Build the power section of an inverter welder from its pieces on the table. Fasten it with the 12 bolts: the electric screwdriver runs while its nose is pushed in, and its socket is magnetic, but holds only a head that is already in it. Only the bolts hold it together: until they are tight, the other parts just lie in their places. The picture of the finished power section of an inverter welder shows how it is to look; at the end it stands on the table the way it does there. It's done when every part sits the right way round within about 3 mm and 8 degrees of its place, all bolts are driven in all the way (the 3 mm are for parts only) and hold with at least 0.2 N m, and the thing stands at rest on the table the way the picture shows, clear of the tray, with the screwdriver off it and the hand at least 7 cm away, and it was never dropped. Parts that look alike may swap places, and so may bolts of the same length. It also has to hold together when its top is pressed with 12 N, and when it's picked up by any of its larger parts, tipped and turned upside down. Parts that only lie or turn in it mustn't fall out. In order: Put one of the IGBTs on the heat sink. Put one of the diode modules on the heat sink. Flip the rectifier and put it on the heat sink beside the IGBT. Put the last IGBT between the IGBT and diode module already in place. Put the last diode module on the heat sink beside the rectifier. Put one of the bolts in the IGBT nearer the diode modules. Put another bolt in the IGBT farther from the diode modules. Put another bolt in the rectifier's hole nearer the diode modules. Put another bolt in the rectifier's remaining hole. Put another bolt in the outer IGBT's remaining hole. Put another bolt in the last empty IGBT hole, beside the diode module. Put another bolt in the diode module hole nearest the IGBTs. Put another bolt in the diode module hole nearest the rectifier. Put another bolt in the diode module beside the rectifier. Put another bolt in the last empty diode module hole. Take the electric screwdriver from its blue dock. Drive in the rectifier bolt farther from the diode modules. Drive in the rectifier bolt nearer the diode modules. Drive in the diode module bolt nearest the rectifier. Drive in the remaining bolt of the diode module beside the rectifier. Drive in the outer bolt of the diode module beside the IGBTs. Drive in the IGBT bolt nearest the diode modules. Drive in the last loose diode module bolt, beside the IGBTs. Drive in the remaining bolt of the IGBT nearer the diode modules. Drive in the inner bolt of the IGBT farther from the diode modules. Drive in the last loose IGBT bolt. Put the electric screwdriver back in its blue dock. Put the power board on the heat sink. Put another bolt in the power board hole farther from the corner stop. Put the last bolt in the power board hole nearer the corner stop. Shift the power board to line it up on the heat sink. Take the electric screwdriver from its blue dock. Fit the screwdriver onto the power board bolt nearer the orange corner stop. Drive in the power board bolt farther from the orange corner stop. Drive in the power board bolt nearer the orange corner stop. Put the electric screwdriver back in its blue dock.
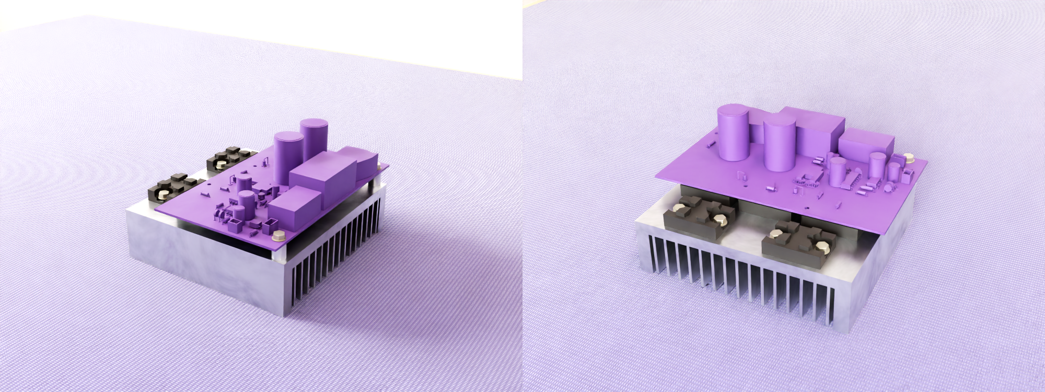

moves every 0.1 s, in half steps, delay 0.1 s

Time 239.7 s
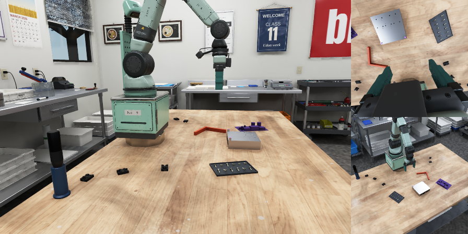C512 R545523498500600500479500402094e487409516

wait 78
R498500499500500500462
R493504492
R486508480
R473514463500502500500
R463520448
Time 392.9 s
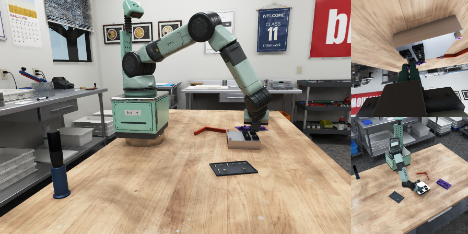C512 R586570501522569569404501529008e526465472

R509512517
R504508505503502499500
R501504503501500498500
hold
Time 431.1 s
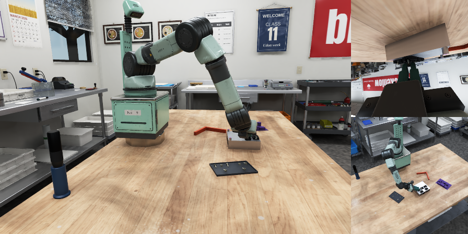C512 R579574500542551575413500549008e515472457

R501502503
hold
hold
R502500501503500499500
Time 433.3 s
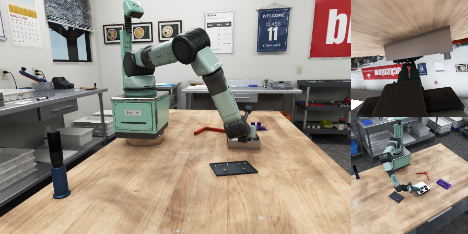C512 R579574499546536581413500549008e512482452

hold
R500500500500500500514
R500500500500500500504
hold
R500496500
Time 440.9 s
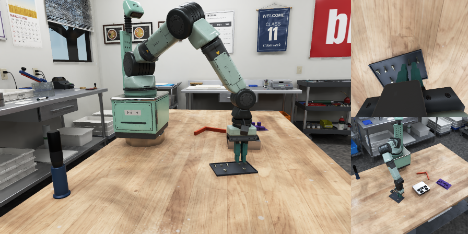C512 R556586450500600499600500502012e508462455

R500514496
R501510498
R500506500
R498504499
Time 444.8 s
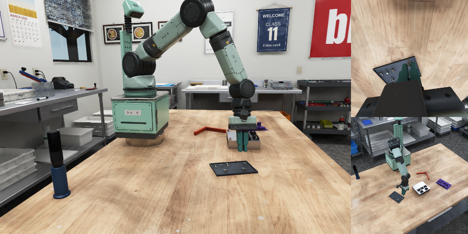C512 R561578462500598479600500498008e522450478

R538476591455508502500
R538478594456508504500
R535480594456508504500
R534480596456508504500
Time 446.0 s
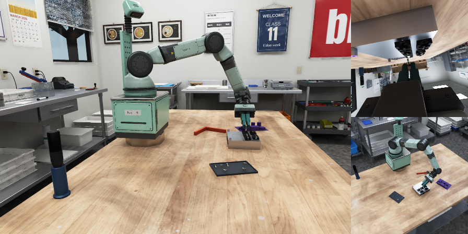C512 R580570513487552416599500485008e543473546

hold
hold
R500500500
hold
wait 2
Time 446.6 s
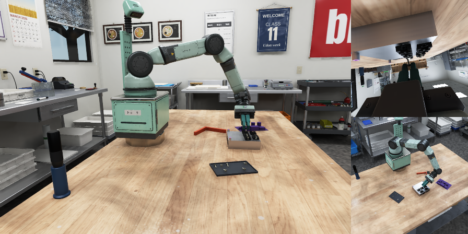C512 R580571513487552415599500485008e543474547

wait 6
R501508503
R501516503
R499516502
R500512500
R500508500
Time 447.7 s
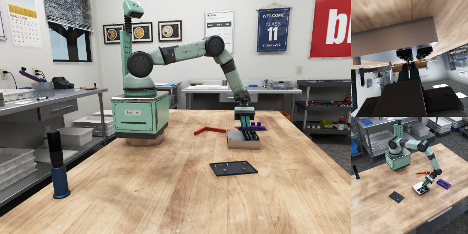C512 R580573513487552415599500485008e543476547

R498506499
R498504499
hold
R499502497
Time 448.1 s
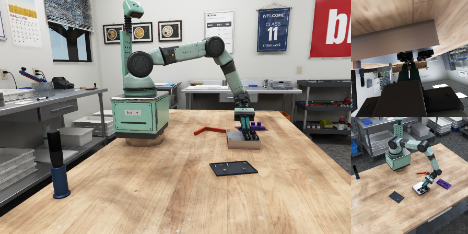C512 R580574513487552415599500485008e544477547

hold
R499502497497502501500
R501502498495500501500
R500500500490500501500
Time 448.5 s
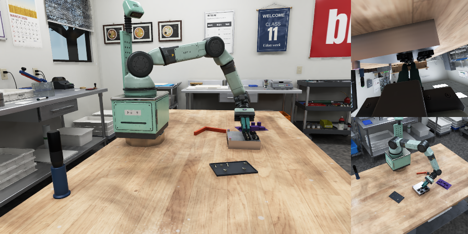C512 R580574513487551415599500484008e544477547

R499500502485500503500
R501500503482500503500
R501500503482500503500
R501500503486500501500
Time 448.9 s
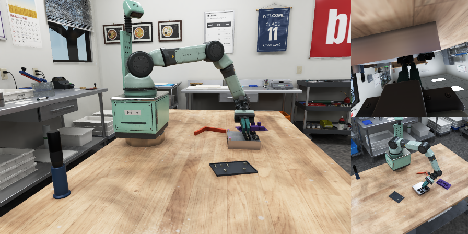C512 R580574513486543411599500484008e544483551

R499500502490500501500
hold
R500500500
hold
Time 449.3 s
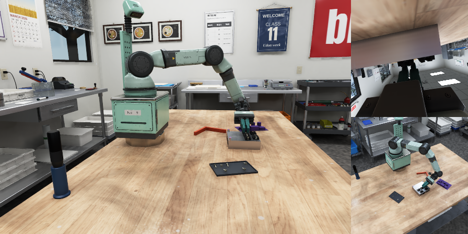C512 R580574514486536408599499484008e543487553

hold
hold
hold
hold
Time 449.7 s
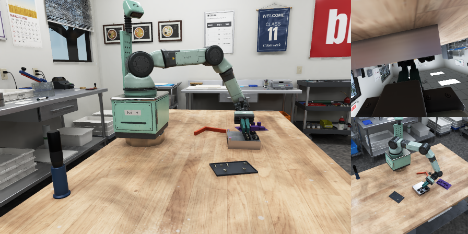C512 R580574514485536408599500484008e543487553

hold
hold
hold
R500500500500500500514
R500500500500500500504
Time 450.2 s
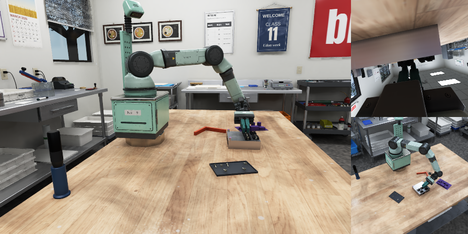C512 R580574514485536408599500484008e543487553

hold
R500496500
R500492500
R500484500
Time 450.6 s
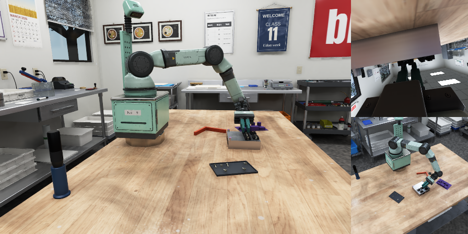C512 R580574514485536408599500484012e543487553

R499476497502500501500
R496474486508498498500
R492474470518496497500
R484484447530492496500e496408440
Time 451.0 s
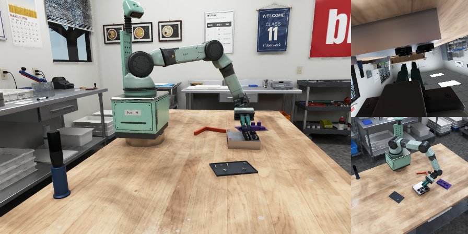C512 R580569512487540409599499485012e543481552

R478494427541490496500
R473508415551488495500
R473514406559486495500
R469518401559484497500
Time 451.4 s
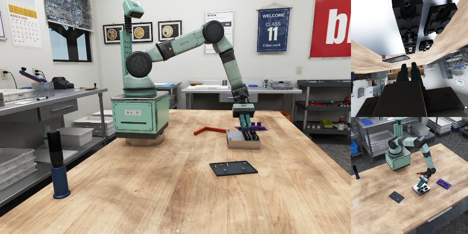C512 R575569497495565424600500493012e541461537

R465520401561484498500
R465524408562484501500
R469524410562486501500
R469528413558486504500e432504322
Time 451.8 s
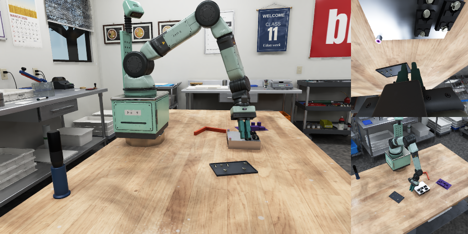C512 R569573479501589453600501503012e533447508

R468530412554486503500e422526323
R475532428546488504500
R481530445536492502500
R490526469522494501500
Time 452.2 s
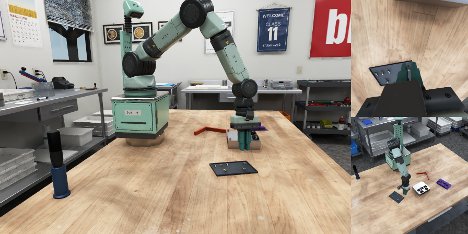C512 R563579461501600492599500513012e519452473

R493522484512496500500
R499512495
hold
R500500500
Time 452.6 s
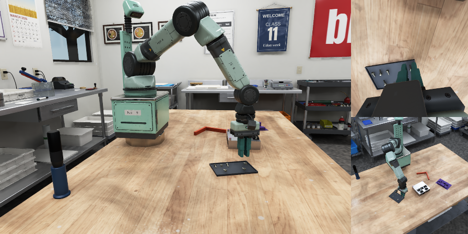C512 R562583458501600500599499515012e513459461

hold
R500500500
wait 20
R500502496501500498503
R502504489502500497500
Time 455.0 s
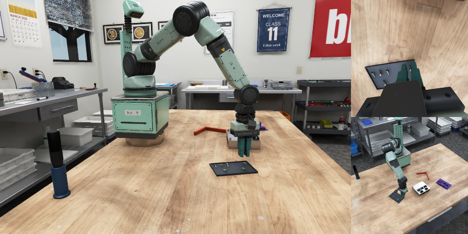C512 R562583458501600499599499515012e513459461

R503508479502500492500
R505510468502498485500
R502514464502498485500
R503518471503498488500
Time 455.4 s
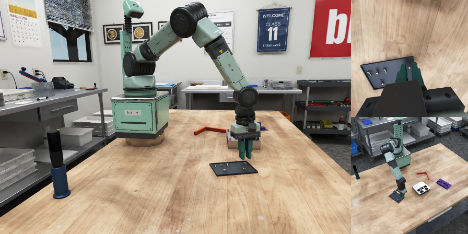C512 R562584454506600501599494516015e510460458

R503518483
R501516494499500497500
R501512498
R502508501
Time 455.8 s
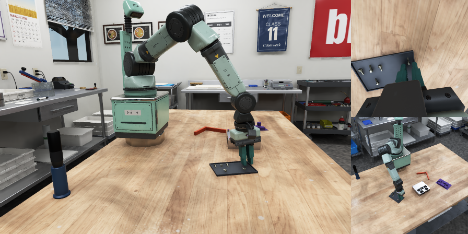C512 R563588450512599502598488516015e508464454

R499506497
hold
hold
R500500500500500500485
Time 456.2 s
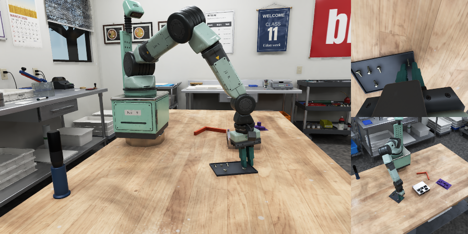C512 R563589450512599501598488516015e508465455

hold
hold
hold
hold
hold
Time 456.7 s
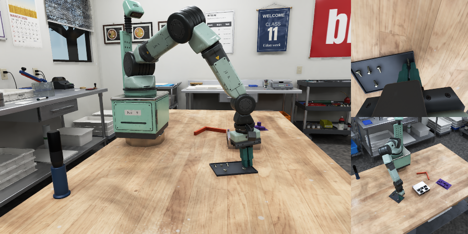C512 R563589450512599501598488517008e508465455

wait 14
R500496500
R500490500
R500482500
R501476503
R504470514498500499500
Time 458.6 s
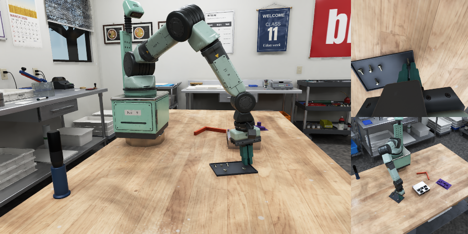C512 R563587450512599501598488516008e508463455

R508468530496498500500
R514466552492494502500
R516468572491494504500
R521470591492494502500
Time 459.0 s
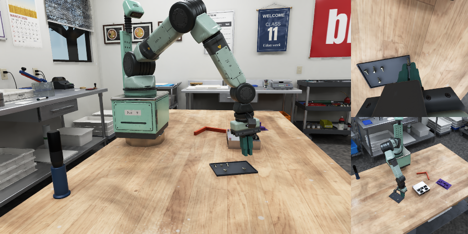C512 R564581455512599499598489518008e510456460

R523472601494492503500
R522476605495492504500
R523478604495492504500
R527480606491492504500
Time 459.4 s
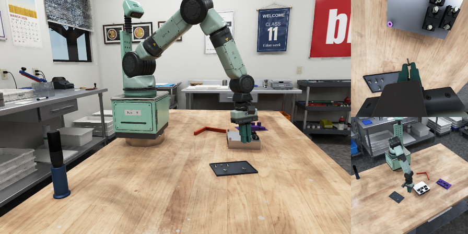C512 R569575478510599494597492524008e519448477

R528484599483492502500
R528488595471492497500e548482645
R529490590460492493500
R528490579449494489500e536504689
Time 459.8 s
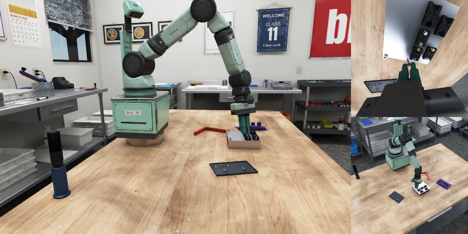C512 R575571498511597480595496531008e528443500

R526488566441496487500
R525488553438498483500
R521492547438496480500
R517498538447496481500
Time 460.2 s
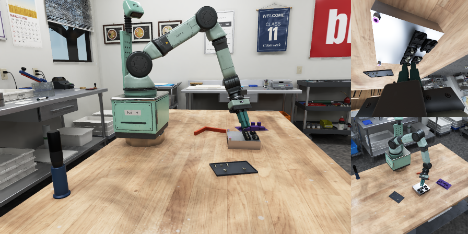C512 R580569511521580444594499534008e533447537

R515502530460498486500
R511508518473500491500
R505512507486500496500
hold
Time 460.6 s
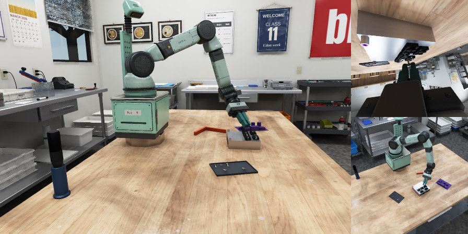C512 R582570517528562427593500536008e534458557

R500504500
hold
hold
R500500500
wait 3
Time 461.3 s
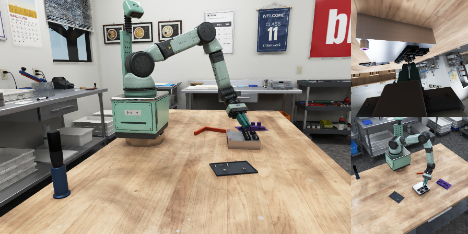C512 R582571517528560426593500536008e534460558

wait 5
R500506500
R501514498
R501516498498500499500
R498512499
R499506502
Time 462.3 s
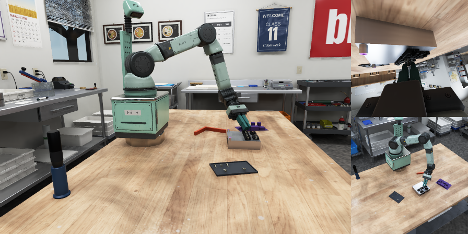C512 R582573516528560426593500536008e535462558

R500506500
hold
R501504498
hold
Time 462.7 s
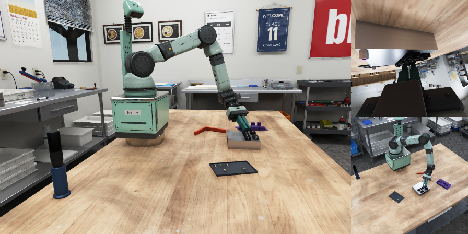C512 R582574516529560425593500536008e535463559

R501500498
R500500500498500499500
R500500500493500496500
R499498502485500494500
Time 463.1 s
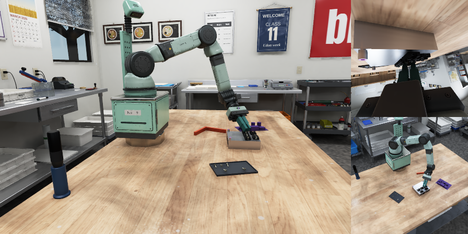C512 R583574516529560425593500536008e535463559

R498498503477500491500
R497498505473500491500
R496498507471500490500
R497498505477500491500
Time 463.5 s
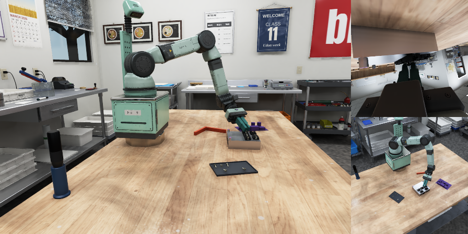C512 R582574517532547418593500536008e535470566

R498500503485500494500
hold
hold
hold
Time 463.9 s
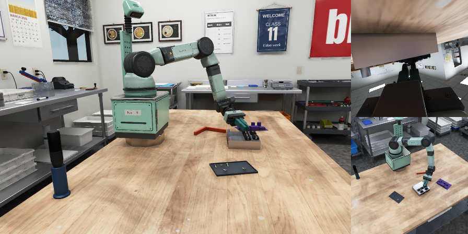C512 R582574518534535413593499536008e534476571

hold
hold
hold
hold
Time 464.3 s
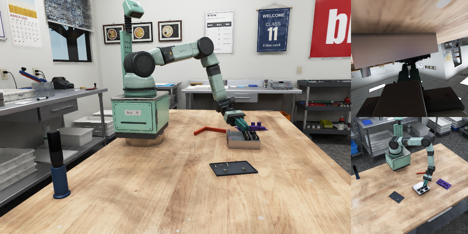C512 R582574518534536413593500536008e534476570

hold
hold
hold
hold
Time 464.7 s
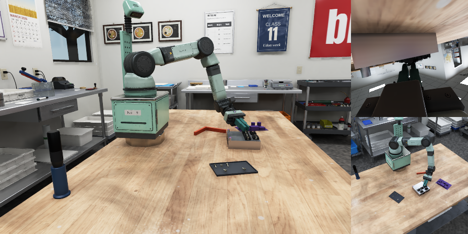C512 R582574518534536413593500536008e534476570

R500500500500500500514
R500500500500500500504
hold
R500498500
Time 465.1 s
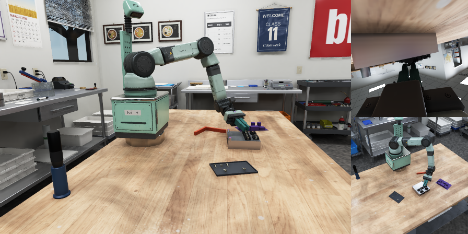C512 R582574518534536413593499536013e534476570

R500492500
R500484500
R500478500502500501500
R500476496508500502500
